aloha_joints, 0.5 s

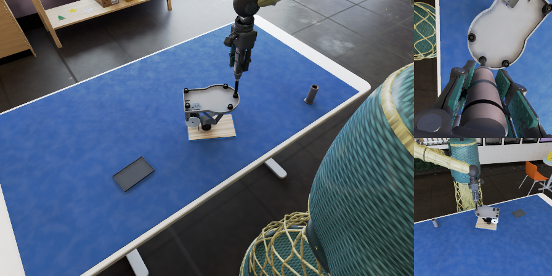R joints 117 20 66 106 -68 -70 -14, 657 68 354, 0 1 -100, 100 0 0, 34. Torso joints 731. Base. Camera -41 544 981, 55 -27 -79, -44 -90 0
[2.046, 0.354, 1.147, 1.859, -1.190, -1.223, -0.236, 0.30, 0.731, 0.000, 0.000, 0.000]

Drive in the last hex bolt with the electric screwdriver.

[2.045, 0.354, 1.146, 1.858, -1.189, -1.222, -0.237, 0.00, 0.731, 0.000, 0.000, 0.000]
